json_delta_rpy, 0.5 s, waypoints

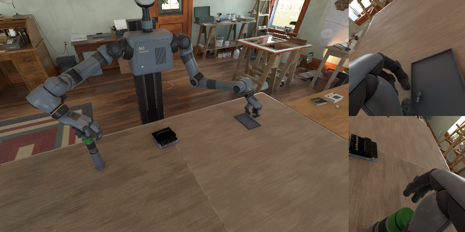R 541 -430 215, 0 0 -100, 48 88 0, 70, tips 17 3 124, 28 90 125, 6 90 124, -13 40 67. L 531 531 25, 1 0 -100, -92 -39 0, 5, tips 17 -31 108, 25 -61 109, 6 -44 75, -13 -40 66. Base. Camera 1181 -288 722, -74 30 -60, 38 92 -2

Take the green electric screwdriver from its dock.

{"right": {"position": {"x": -0.3, "y": -1.2, "z": -41.4}, "thumb": {"thumb_x": -0.1, "thumb_y": 0.3, "thumb_z": 0.0}, "index": {"index_x": 0.2, "index_y": 0.2, "index_z": 0.0}, "middle": {"middle_x": 0.0, "middle_y": 0.2, "middle_z": 0.0}, "ring": {"ring_x": 0.0, "ring_y": 0.0, "ring_z": 0.1}}, "left": {"position": {"x": 0.0, "y": 0.0, "z": -0.1}, "thumb": {"thumb_x": 0.1, "thumb_y": 0.0, "thumb_z": 0.0}, "index": {"index_x": 0.3, "index_y": 0.0, "index_z": -0.5}, "middle": {"middle_x": 0.0, "middle_y": -0.1, "middle_z": -0.3}, "ring": {"ring_x": -0.1, "ring_y": 0.6, "ring_z": 0.5}}, "base": {"forward": 0.1, "left": -0.1, "turn_left": 0.0}}
